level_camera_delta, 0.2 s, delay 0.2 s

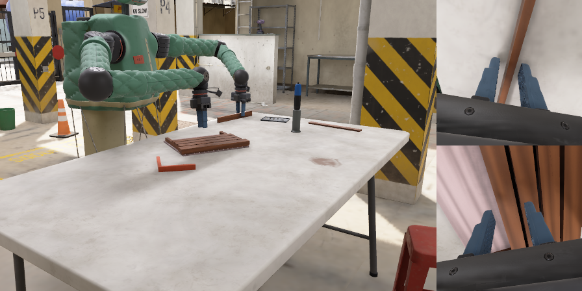R -69 385 1723, 7 99 -15, 43 -16 -89, 40. L 127 444 2288, 0 100 0, 71 0 -71, 26. Base. Camera 470, 0 27 96, 100 0 0

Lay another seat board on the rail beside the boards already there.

R500500500500500500500 L500500500500500500474
